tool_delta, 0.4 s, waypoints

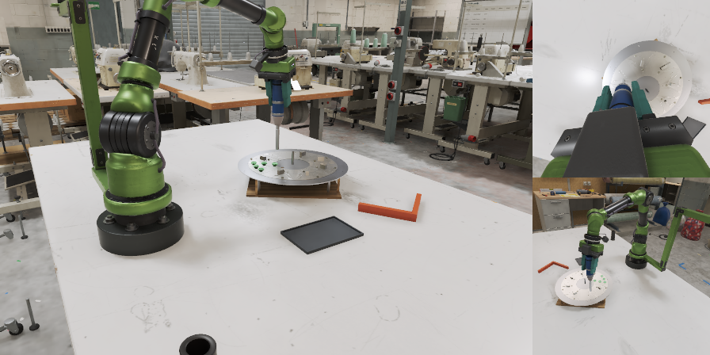R 40 187 1122, 11 97 23, 90 0 -44, 37. Camera 401, 0 35 94, 100 -1 0

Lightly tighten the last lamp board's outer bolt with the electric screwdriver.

R424440482508499469464
